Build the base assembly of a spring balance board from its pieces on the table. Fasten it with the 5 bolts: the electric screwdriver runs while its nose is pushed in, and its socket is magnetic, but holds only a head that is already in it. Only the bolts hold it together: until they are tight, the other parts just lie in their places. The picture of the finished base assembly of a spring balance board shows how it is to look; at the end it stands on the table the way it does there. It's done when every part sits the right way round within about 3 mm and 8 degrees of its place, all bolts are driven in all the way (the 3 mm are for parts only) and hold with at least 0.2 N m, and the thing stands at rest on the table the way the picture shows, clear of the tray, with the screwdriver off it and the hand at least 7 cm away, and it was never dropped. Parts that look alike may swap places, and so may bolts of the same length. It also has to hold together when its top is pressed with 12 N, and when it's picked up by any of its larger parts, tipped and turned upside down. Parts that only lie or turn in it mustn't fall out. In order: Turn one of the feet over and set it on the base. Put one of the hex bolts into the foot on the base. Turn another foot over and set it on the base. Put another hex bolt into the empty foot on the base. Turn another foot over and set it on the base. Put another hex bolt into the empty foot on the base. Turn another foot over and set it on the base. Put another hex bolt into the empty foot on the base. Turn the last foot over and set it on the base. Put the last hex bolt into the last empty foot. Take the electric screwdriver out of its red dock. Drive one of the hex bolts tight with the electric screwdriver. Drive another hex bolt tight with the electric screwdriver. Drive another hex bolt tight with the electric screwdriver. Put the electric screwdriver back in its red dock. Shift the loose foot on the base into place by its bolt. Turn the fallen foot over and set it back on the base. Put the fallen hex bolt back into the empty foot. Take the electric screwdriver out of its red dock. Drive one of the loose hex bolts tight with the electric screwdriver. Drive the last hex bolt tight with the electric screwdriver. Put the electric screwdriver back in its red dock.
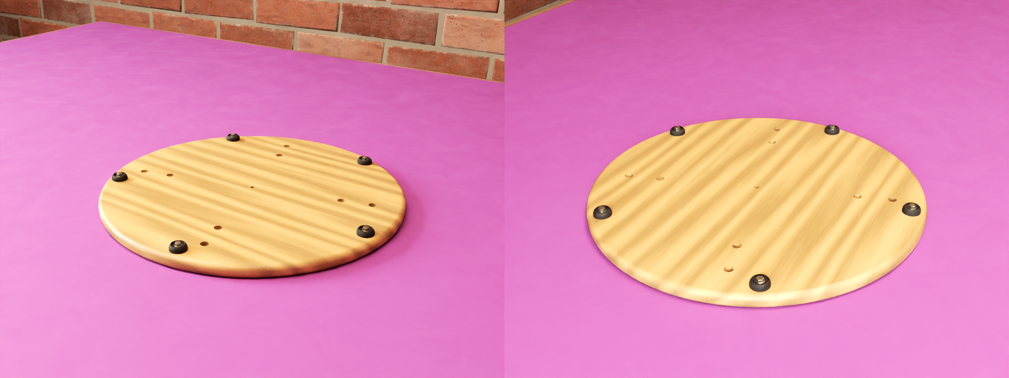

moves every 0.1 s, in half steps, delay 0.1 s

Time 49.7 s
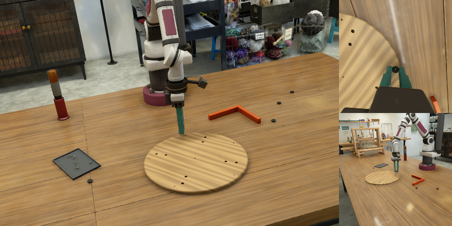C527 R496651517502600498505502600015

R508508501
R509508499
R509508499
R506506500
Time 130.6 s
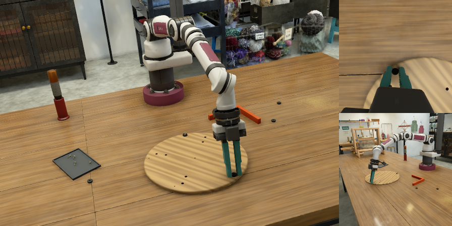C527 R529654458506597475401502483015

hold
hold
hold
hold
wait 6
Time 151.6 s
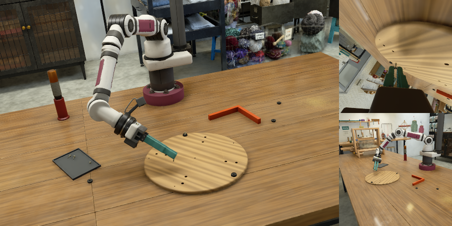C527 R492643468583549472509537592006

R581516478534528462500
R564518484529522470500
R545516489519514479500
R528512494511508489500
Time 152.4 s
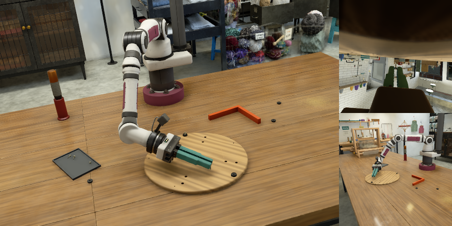C527 R513648463588529463538501592006

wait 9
R510500497
R524498494
R537500488
R546502486
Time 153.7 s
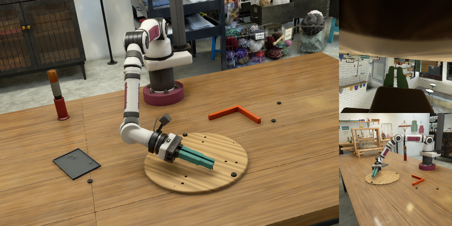C527 R515648462588529463538501592006

R544504485
R539504487
R532504489
R524506492
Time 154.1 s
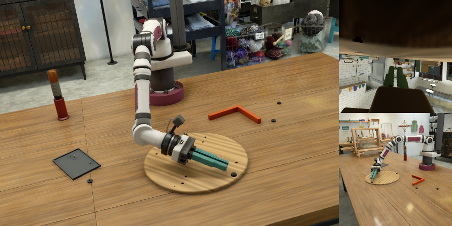C527 R524649459588529464538500593006

R515506495
R507504498
R503502499
hold
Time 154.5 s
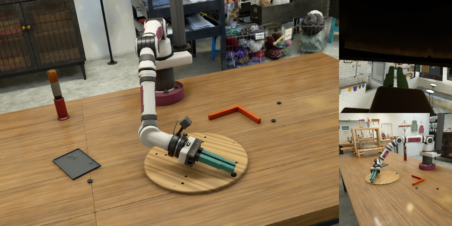C527 R528650458588529463538501592006

R500502500
hold
hold
hold
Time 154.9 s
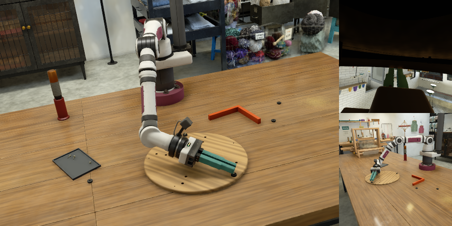C527 R528650458588529463538501592006

hold
R500500500498500499500
R500502500
R500504500496500499500
R500506500496500499500
R500508500
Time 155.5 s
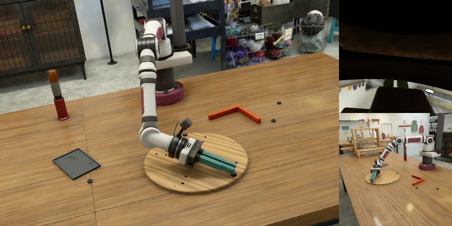C527 R528651458589528463538502592006

R500508500
R500506500
R500504500
R500504500
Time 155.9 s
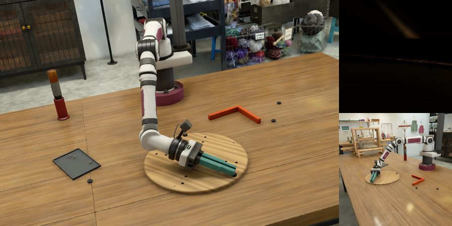C527 R528652458589527463538503592006

hold
hold
R500506500
hold
hold
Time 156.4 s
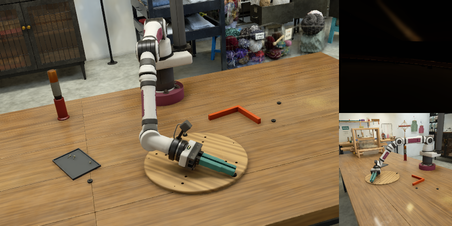C527 R528652458589527463538503592006

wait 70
R499504502
R501502503500500504500
R501500503
R501500503499500502514
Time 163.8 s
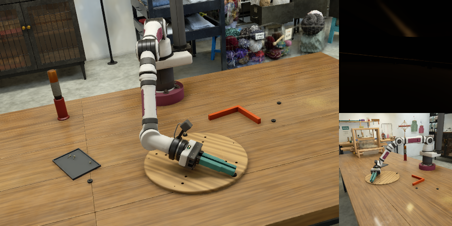C527 R528652458588528462538503592006

R500500500499500502507
hold
R500500500500500500500
hold
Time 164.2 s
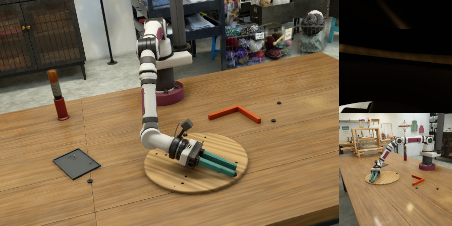C527 R528652458588529462538504592020

hold
hold
hold
hold
R500494500
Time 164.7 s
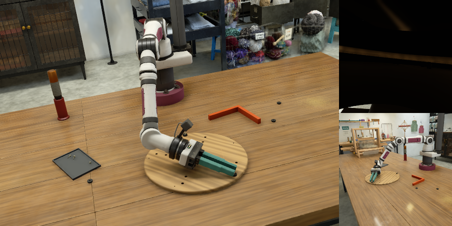C527 R528652458588529462538504592013

R500482500500500500529
R507474509499496504500
R521468523497488507500
R538470545496480511500
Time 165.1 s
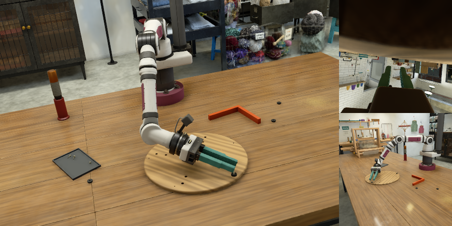C527 R529648459588530464537505593027

R556476566495472513500
R563482580498468510500
R566486585502468507500
R565488587506470502500
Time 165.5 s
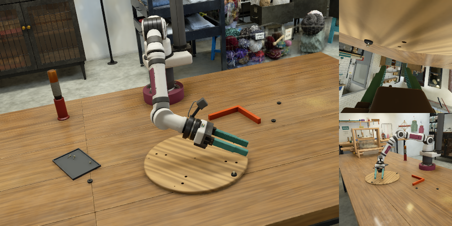C527 R541643473591537480518510598042

R564490589511474498500
R564492589514478497500
R564494589517480496500
R564498591517480496500
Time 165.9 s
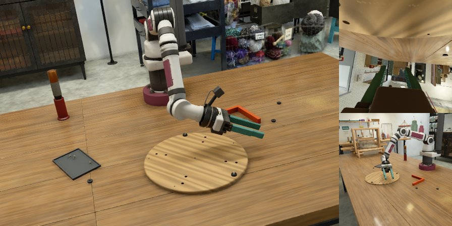C527 R555641491593537498502502600042

R560502594514480497500
R556508594508476501500
R551518595503474503500
R543526594498472506500
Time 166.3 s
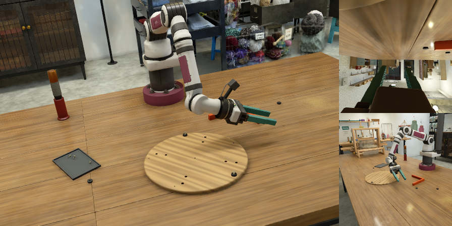C527 R568642511592536514487495599042

R532530589493468508500
R522530577489470506500
R511530560487474506500
R506528541490482505500
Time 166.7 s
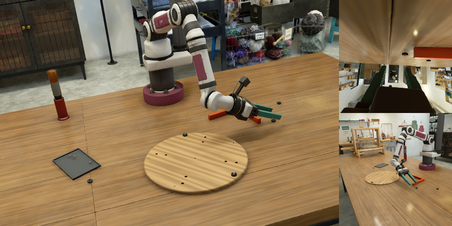C527 R574648528586542530467500594042

R502522522495490502500
R500514511499494502500
hold
hold
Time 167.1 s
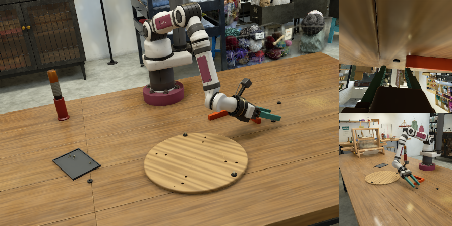C527 R575652533582545535460502592042

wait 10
R500502500500500500484
R500506500
R500508500
R499510502
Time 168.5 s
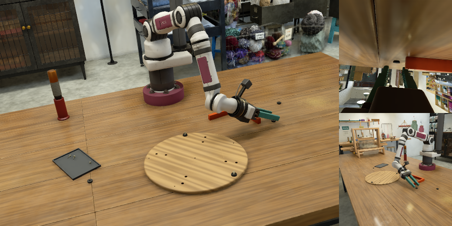C527 R575653533582545535460502592026

R501510503
R501508503
R502508501
hold
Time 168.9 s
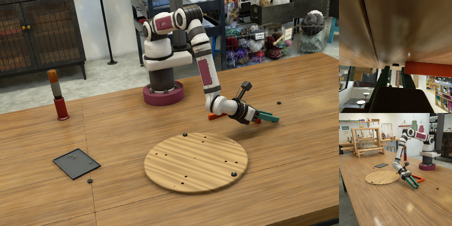C527 R575655533582545535460502592026

R500504500
R500504500
R500506500
R500506500
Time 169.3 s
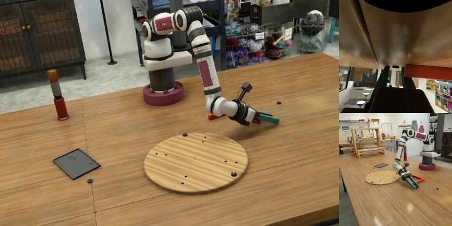C527 R575656533582545535460502592026

hold
R500500500
hold
hold
hold
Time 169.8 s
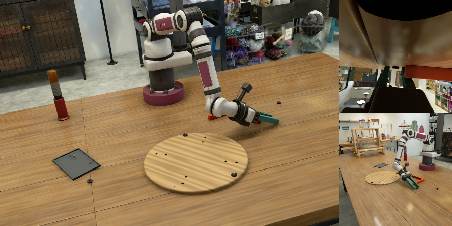C527 R575656533582545535460502592026

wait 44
R500500500500500500488
hold
hold
hold
R500500500500500500497
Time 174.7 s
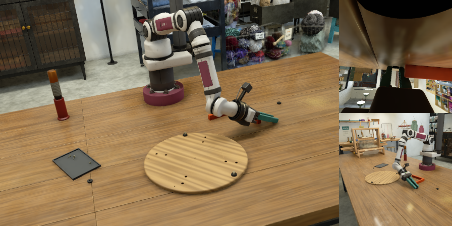C527 R575656533582545535460502592015

R498494499
R496484499499500502500
R492472493500496511500
R484466485498490521500
